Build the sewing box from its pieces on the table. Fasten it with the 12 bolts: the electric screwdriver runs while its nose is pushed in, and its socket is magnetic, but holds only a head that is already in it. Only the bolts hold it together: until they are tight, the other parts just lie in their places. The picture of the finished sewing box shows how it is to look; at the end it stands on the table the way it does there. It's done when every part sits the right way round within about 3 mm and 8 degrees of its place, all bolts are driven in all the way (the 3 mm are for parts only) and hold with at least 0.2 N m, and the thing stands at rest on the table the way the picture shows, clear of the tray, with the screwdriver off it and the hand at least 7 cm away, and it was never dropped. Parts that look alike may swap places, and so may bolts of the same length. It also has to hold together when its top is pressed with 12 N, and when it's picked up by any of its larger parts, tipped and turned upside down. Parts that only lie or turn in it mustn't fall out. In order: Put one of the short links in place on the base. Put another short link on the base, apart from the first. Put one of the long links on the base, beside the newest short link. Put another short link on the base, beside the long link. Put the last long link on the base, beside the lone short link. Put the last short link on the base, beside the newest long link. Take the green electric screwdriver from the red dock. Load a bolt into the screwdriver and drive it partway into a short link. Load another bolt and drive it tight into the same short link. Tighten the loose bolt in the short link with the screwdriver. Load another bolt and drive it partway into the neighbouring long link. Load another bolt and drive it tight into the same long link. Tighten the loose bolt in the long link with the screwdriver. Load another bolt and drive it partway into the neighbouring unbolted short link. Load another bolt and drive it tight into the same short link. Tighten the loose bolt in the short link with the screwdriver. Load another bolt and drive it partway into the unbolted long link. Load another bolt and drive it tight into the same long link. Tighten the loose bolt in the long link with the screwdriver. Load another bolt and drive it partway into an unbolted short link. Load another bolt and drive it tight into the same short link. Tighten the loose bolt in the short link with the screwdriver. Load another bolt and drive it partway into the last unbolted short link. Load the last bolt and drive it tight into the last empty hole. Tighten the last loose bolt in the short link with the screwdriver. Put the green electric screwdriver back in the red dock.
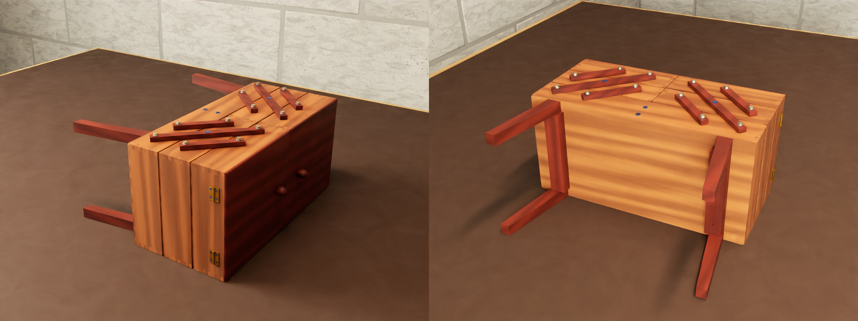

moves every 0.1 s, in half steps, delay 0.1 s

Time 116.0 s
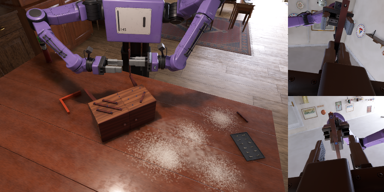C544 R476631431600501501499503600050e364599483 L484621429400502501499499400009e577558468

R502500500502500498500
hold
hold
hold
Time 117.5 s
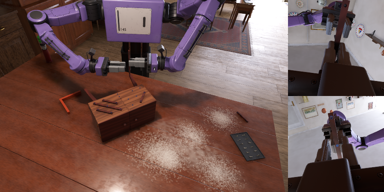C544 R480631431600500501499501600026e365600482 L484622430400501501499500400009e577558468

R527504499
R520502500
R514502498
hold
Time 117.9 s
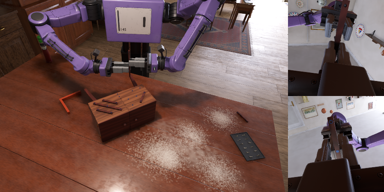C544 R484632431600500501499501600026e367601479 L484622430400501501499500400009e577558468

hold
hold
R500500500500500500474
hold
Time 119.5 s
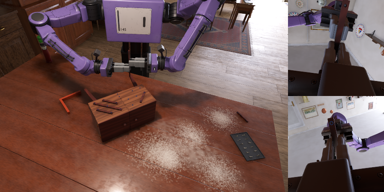C544 R485632431600500501499501600009e368601478 L484622430400501501499500400019e577558468

hold
hold
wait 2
L506500501
L518500499
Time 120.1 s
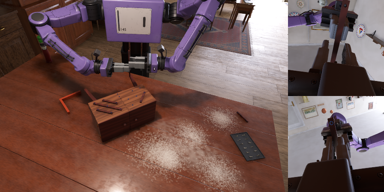C544 R485632431600500501499501600009e368601478 L484622430400501501499500400030e577558468

L537498498
L557498498
L571498500e534496524
L573498501
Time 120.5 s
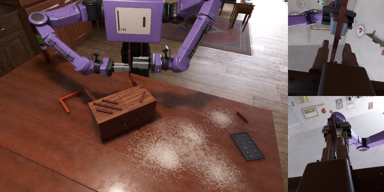C544 R485632431600500501499501600009e368601478 L492622429400501501499500400030e581558471

L563500501
L547500500
L533500500
L518500499
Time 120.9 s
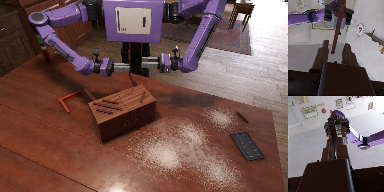C544 R485632431600500501499501600009e368601478 L500622430400501501499500400030e585558474

hold
hold
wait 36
L502500500
L510500500497500495500
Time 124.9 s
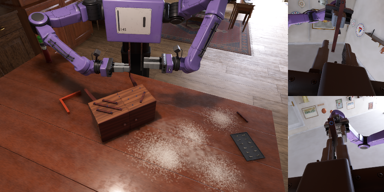C544 R485632431600500501499501600009e368601478 L501622430400501501499500400030e586558474

L518500501493500491500
L526498501491500484500
L534500502487500480500e487460528
L544502504484502473500
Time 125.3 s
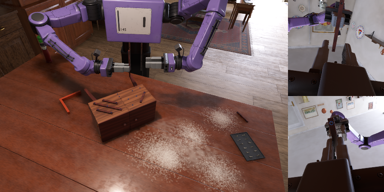C544 R485632431600500501499501600009e368601478 L505622430400508501499496400030e585554477

L552504503482502466500
L559508502478504462500
R502498500498500502500 L567510502477506459500
R502496498495500507500 L571512502477508457500
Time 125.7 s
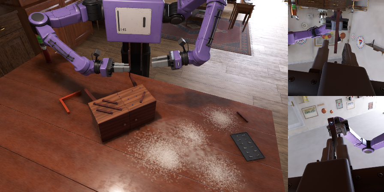C544 R485632431600500501499501600009e368601478 L514623430404527501495485401030e582546484

R505496495487500516500 L573514503475510455500e457450537
R508506487479498529500 L575514503475510455500
R511518484469496539500 L577514503477512455500
R514530478461492548500 L577514503477512455500
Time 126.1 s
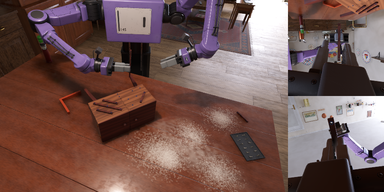C544 R486633429599512501497511599009e369596476 L525625431413550500486475404030e575539489

R515536474456490555500 L579514504480514454500e445466523
R515540472455486559500e553410463 L579514502480516454500
R513540472455482561500 L579512502482518454500
R511540471457478561500 L579514502482518454500
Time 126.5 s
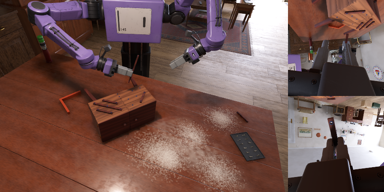C544 R488638426593537502486530594009e374586472 L536627432426567500473471408030e569535492

R509540471459476562500 L579514502484520454500
R509540471461472560500 L581514502484520454500
R507540473463468561500 L581512502486522455500
R507538473465466561500 L581512504486522453500
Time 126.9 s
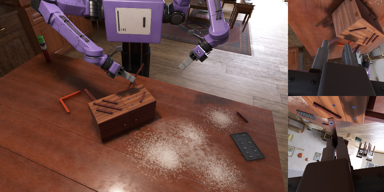C544 R490645420573568502458543580009e392567466 L550630433447585500454472416030e560531494

R505538472469462562500 L581512504488522453500e443492500
R505536472471460560500 L579512504490522456500
R505536472475458561500 L577512503491522456500
R507536473479456559500 L573512503493522458500
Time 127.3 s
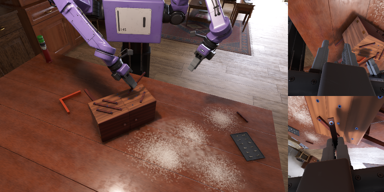C544 R491651416547588501429536561009e412558464 L562633434470595500438480424030e552530494

R507534473482456558500e622498489 L569512502495520461500
R506532475486456554500 L561510500496518467500
R504528476491460551500 L553510501497516471500
R503524480494464544500 L542508501498514475500
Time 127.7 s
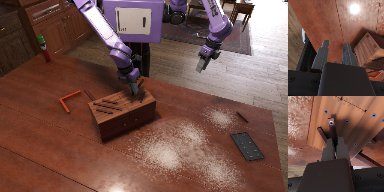C544 R492656412517599501409515539009e431559462 L573635434489599499428491431030e546531493

R503520484496470536500 L536508502498510479500
R502516490497478526500 L528508503499508484500
R501512494499484518500 L518508501500506488500
L510506502
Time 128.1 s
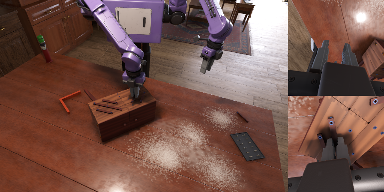C544 R493658409500600500403500525009e440562462 L578636435499600499424499435030e544531492

hold
hold
hold
hold
hold
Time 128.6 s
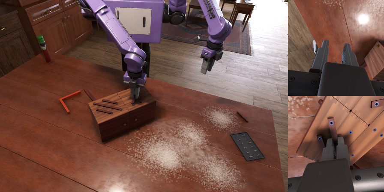C544 R493659409498600500403498523009e441563462 L579637435500600499423500436030e543532491

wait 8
R500504500
R500510500
R500516500
R500518500
R500518502
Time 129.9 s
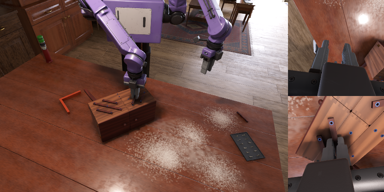C544 R493660409498600501403498523009e442564461 L579637435500600499423500436030e543532491

R500516502
R500512502
hold
R500504500
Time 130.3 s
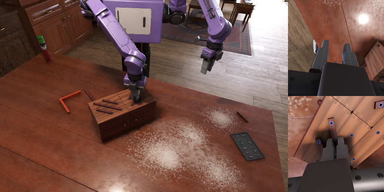C544 R493663409498600500403498523009e442565461 L579637435500600499423500436030e543532491

hold
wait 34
R500504500500502500515
R500504500500502500511
hold
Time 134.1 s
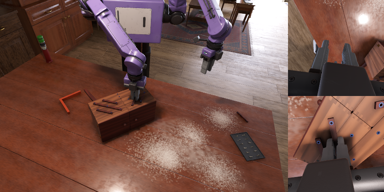C544 R493663409498600500403498524024e442565461 L579637435500600499423500436030e543532491

R500500498500500500500
hold
hold
R498490502
R493474503
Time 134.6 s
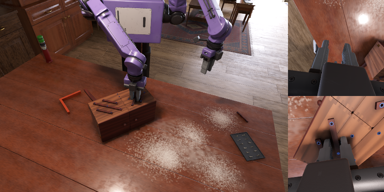C544 R493663409498600500403498524020e442565461 L579637435500600499423500436030e543532491

R479454506
R453444514e454452518
R423440525
R395444532
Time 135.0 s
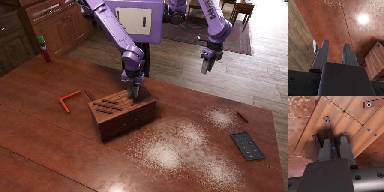C544 R489657410498600500403498524020e440561462 L579637435500600500423500436030e543532491

R378448536
R370454536e397442545 L500498500
R366458537
R361462539
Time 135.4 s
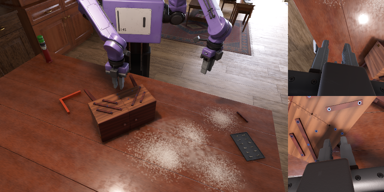C544 R470648415498600500403499524020e425550468 L579637435500600500423500436030e543532491

R359466538 L500500500
R359468540e396472563
R359470538
R361472539
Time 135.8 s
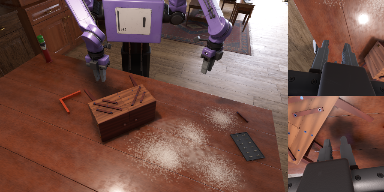C544 R445642421499600500403499524020e404543480 L579637435500600500423500436030e543532491

R361474539e406496575
R361476541
R361478541
R359478540e418514585
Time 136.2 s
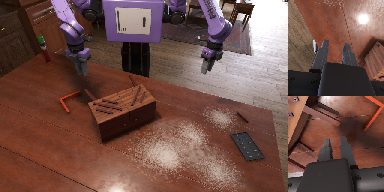C544 R426638426499600500403499524020e392542489 L579637435500600500423500436030e543532491

R361480539
R369484538e425528580
R388490537e396576573
R407494530e367638562
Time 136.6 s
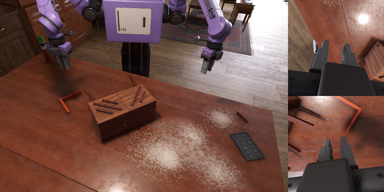C544 R402635433499600500403499524020e375547506 L579637435500600500423500436030e543532491

R425500523e372668549
R437504513e405652532
R450508509e444616521
R469508505
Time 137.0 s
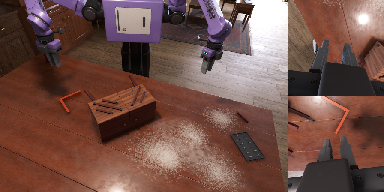C544 R392635435499600500403499523020e360566512 L578636435500600499423500436030e543532491

hold
hold
hold
hold
hold
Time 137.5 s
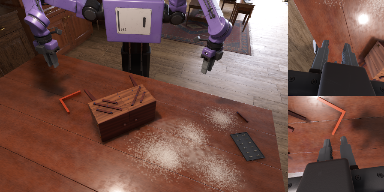C544 R390635436498600500403498524020e356575513 L579637435500600499423500436030e543532491

hold
B500500498
R497500506500502500500e491524505 L496500497 B500500493
R488500512500504500500e482560511 L488500490500504500500 B500500484
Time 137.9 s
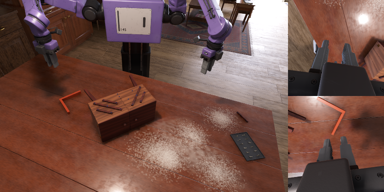C544 R389635437498600501403498525020e356575514 L578637434500600499423500436030e543532491

R477500524500506500500 L475500479500506500500 B500500474
R466502533500508500500 L462498473498510500500 B500500464
R461502540500510500500 L455498470498510500500 B500500455
R482500535497518491500 L452500471500512500500 B500500447
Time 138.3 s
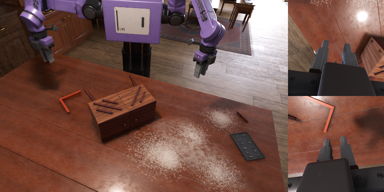C544 R376635451498600501407498537020e351593530 L563637423500600499415500447030e536532485

R498500532495522485500e505594531 L454500474500510500500 B500500440
R505498529495522485500e508552534 L455500478500510500500e477510490 B500500434
R512526539505518485500 L459500481500510500500 B500500428
R519536540511514484500 L462500485500508500500 B500500422
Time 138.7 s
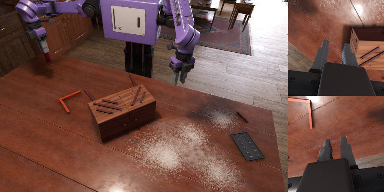C544 R363635473505600497420506559020e351605552 L537637409500600499406500466030e526533477

R529538531513510484500 L463500490500508500500 B500500418
R531524518511510486500 L467498492500506500500 B500500415
R529512509506508489500 L474500496500506500500 B500500413
R524504504504506490500 L482500499 B500500412
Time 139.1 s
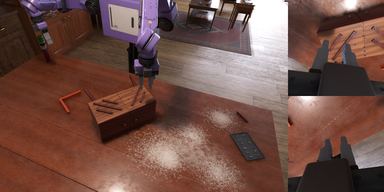C544 R356641512514599500444508583020e362608593 L494637400500600499400500496030e503535468

R518502503 L488500500 B500500413
R508500501 B500500414
R502500500 L500500500 B500500416
R496498499500498502500 L506500499 B500500419
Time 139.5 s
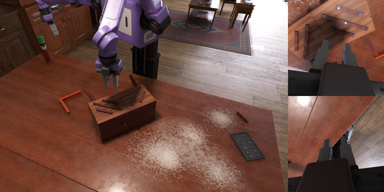C544 R354641544516599496468509594020e379609622 L458637403500600499402500521030e485535467

R490498500501496504500 L513500498 B500500423
R483494503501494508500 L519500495500496502500 B501500429
R475492506500494510500 L526500492 B501500435
R466482506501492516500 L531500487500492500500 B500500442
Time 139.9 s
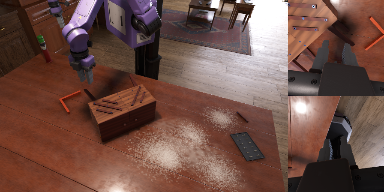C544 R356641569513599494483509598020e393608638 L435637410500600499408500538030e474535468

R458472507507486519500 L535500484500492500500 B500500449
R454462506512482522500 L540498483500492500500 B500500458
R459472501519478518500 L542500479500490500500 B500500467
R469484482514480511500 L545500475500490500500 B500500476
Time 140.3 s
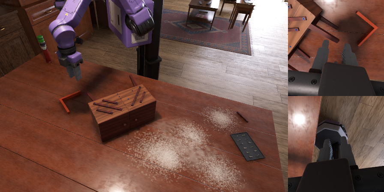C544 R354636590501600498489502599020e408603651 L422637416499600499412500547030e464533469

R476494463509484506500 L549502474500488500500 B500500486
R480498452502488502500e469408478 L551500474500488500500 B498500495
R482500450500490500500 L549500476500490500500e515494497 B489500500
R487498457500490500500e482396473 L542500481500492500500 B475500501
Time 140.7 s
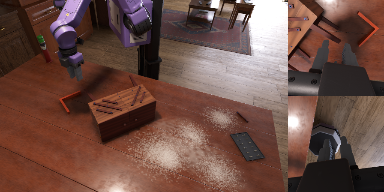C544 R352636587500600503483498598020e407590651 L427637414499600499410500544030e466531469

R497498473e492418476 L536500490500494500500 B459500501
R504492489e504410476 B447500501
L518492501 B440500500
B440500500
